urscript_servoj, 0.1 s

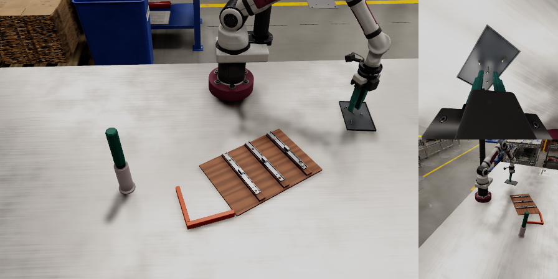R joints -68 48 91 -13 48 32, 170 416 793, 1 -1 -100, 40 -92 1, 21. Camera 1082 -115 1591, -70 2 -72, 3 100 0
servoj([-1.1888, 0.8412, 1.5827, -0.2316, 0.8383, 0.5661])
rq_move(188)

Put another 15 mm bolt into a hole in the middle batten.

servoj([-1.1889, 0.8471, 1.5827, -0.2221, 0.8283, 0.5645])
